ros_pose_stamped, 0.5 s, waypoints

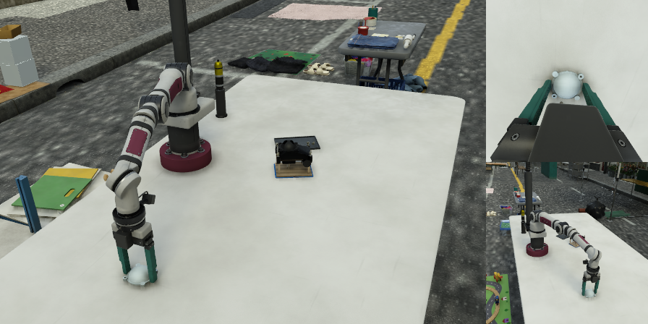R 198 -545 777, 0 0 -100, -100 1 0, 63. Camera 815 -1242 1535, -39 79 -47, 91 42 -4
pose: {position: {x: 0.1984, y: -0.5449, z: 0.7765}, orientation: {x: -0.703, y: 0.711, z: -0.001, w: 0.000}}
gripper: {position: 0.0631}

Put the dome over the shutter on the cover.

pose: {position: {x: 0.2449, y: -0.3591, z: 0.8287}, orientation: {x: -0.846, y: 0.533, z: 0.005, w: 0.000}}
gripper: {position: 0.0533}
